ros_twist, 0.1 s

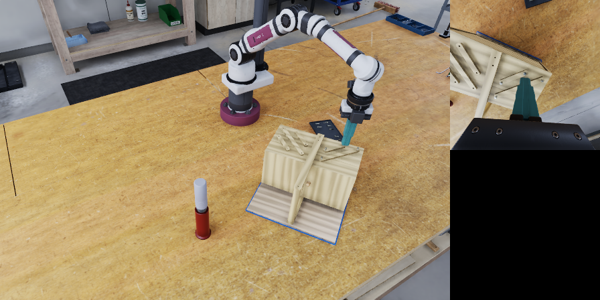R 502 61 195, 0 0 -100, 62 79 0, 0. Camera 1007 -669 880, -64 38 -67, 50 86 1

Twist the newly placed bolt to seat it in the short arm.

twist: {linear: {x: -0.022, y: 0.012, z: -0.010}, angular: {x: 0.00, y: 0.00, z: 0.00}}
gripper: {position: 0.000}
